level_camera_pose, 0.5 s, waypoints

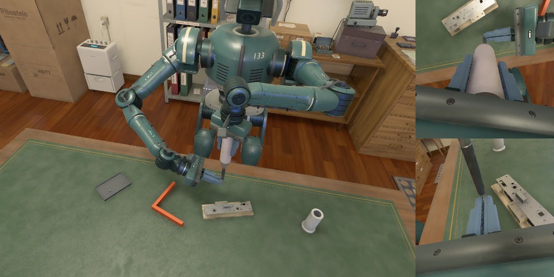R 79 712 546, 93 34 -16, -18 2 -98, 2. L 91 536 538, 0 100 1, -82 -1 58, 37. Base. Camera 796, 4 68 73, 100 -6 0
R520678386593534484482502402002 L523634384500600501418499558037 B500500500

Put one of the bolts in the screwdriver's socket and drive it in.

R520678386593534484482502402000 L523634384500600501418499558027
